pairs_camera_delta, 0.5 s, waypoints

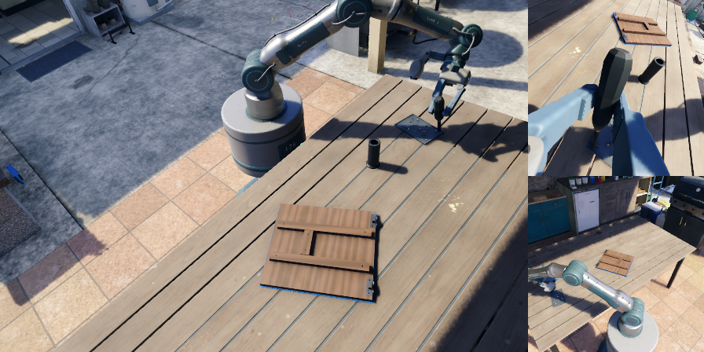R 562 -217 1287, -36 93 13, -78 -37 51, 29. Base. Camera 1770, -15 -68 -72

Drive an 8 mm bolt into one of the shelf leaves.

position x=+1 y=+5 z=+5 rotation rx=+0.0 ry=+0.1 rz=+0.0 grip=-29
